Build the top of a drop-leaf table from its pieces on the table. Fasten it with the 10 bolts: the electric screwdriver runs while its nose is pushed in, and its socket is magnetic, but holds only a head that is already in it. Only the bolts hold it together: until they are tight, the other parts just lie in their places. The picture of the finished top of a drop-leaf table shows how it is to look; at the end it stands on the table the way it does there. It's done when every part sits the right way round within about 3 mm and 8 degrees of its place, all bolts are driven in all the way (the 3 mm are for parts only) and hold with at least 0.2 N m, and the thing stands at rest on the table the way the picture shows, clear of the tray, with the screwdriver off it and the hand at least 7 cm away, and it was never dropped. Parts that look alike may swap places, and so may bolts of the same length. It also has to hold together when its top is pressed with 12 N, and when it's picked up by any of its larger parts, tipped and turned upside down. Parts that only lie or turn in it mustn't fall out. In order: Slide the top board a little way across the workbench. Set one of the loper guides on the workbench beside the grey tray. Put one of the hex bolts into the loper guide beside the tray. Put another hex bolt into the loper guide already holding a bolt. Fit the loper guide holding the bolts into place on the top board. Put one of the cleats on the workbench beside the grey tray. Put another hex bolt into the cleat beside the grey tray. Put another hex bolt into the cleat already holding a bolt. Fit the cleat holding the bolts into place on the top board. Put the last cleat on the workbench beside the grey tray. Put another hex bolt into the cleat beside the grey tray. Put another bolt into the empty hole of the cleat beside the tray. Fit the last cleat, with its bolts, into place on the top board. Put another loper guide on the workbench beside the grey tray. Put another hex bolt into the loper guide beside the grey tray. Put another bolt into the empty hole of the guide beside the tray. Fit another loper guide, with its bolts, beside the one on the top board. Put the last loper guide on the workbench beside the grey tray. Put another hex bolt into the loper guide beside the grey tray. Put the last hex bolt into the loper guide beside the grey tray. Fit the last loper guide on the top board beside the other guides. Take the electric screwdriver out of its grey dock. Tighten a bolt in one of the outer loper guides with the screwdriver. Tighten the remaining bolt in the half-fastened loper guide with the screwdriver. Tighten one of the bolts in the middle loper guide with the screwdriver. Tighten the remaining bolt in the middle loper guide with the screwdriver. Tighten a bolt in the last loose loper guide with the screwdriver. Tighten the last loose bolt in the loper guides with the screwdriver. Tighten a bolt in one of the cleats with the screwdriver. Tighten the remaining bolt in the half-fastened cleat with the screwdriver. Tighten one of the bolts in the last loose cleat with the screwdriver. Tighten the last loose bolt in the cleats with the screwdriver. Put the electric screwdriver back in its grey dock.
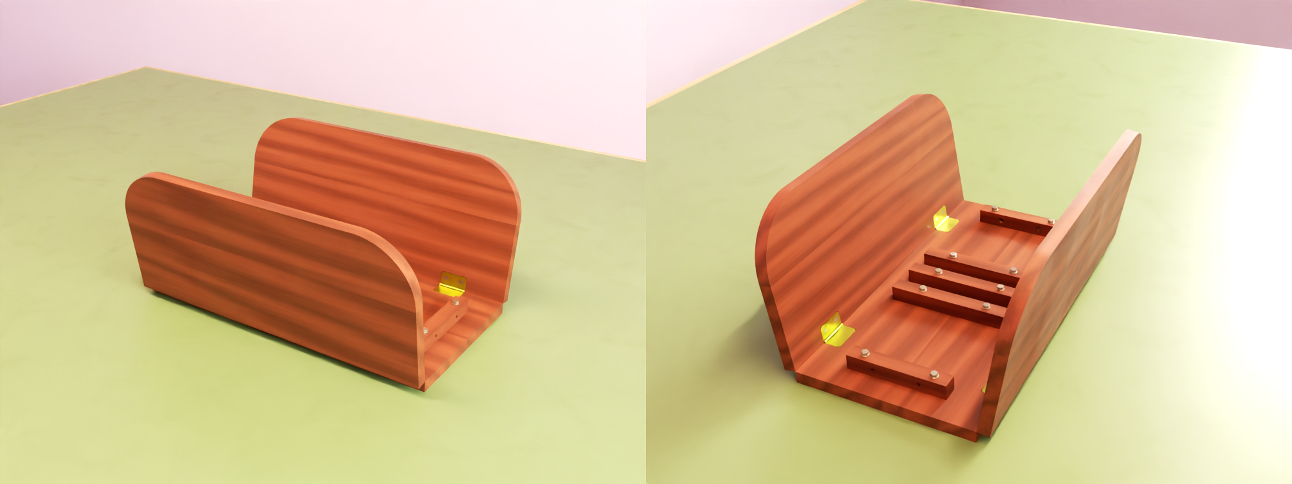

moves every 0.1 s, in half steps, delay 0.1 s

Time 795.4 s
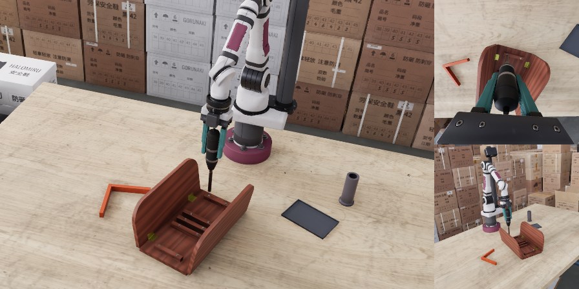C536 R513752579495599489593500462037

hold
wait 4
R502498499
R512498493
R523498488
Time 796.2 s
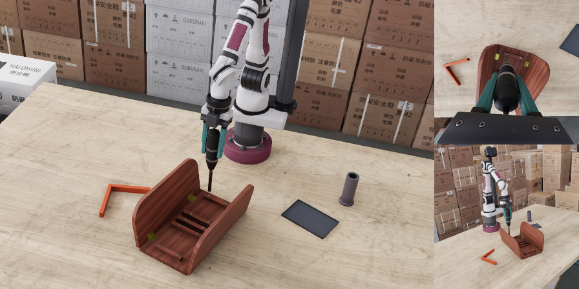C536 R513751579495599489592500462037

R534500479
R539502475
R540502474
R537504476
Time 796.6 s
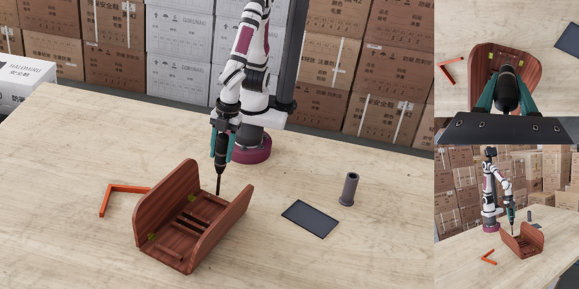C536 R520752574495599489592501462037

R529506482
R520508487
R511506494
R504504498
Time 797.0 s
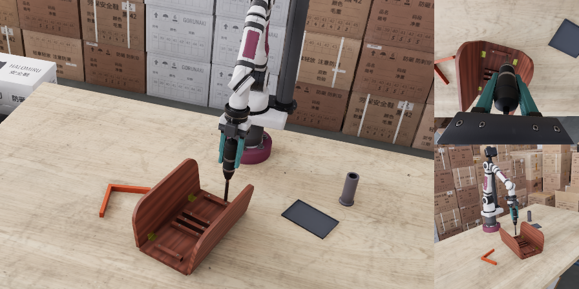C536 R526754571495599489593500462037

R500502500
hold
R500500500
hold
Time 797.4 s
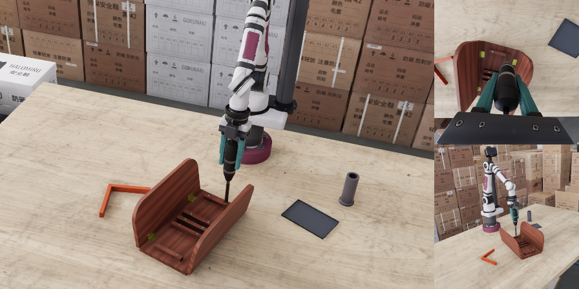C536 R526755571495599489593500462037

hold
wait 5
R500502500
R500506500
R500508500
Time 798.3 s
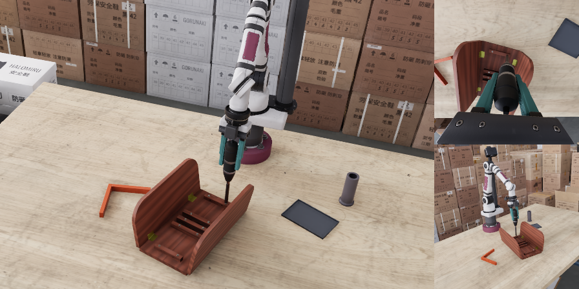C536 R526755571495599489593500462037

R500508500
R500508500500500500500
R500508500
R501510502
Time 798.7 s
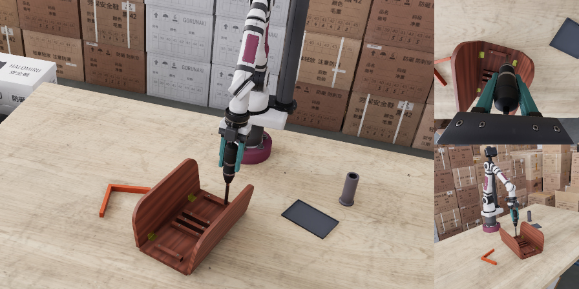C536 R526757571495599489592500462037

hold
hold
R500506500
hold
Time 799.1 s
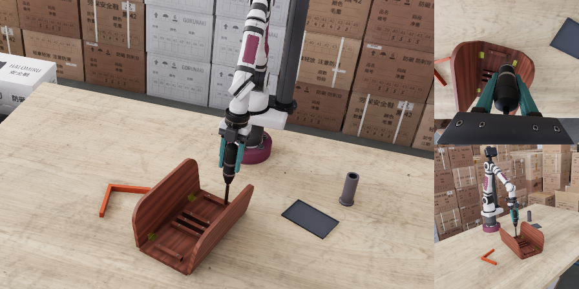C536 R526757571495599489592500462037

R500508500
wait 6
R500510500
hold
R501508502
hold
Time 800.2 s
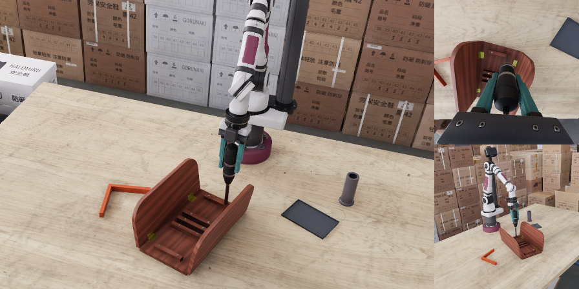C536 R526758571495599489592500462037

hold
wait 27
R500492500
R500468500
R500462500
